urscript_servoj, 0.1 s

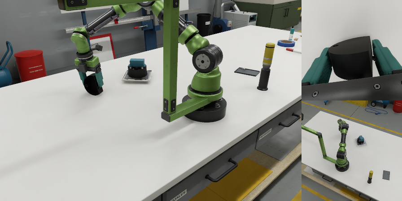R joints -16 47 25 79 -53 75 -88, 444 232 812, 5 -18 -98, -89 -46 3, 71. Camera -573 751 1269, 69 -58 -44, -65 -76 -2
servoj([-0.2791, 0.8260, 0.4450, 1.3866, -0.9319, 1.3130, -1.5317])
rq_move(62)

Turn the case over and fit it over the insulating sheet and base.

servoj([-0.0842, 0.8645, 0.5764, 1.3750, -0.7442, 1.2664, -1.7054])
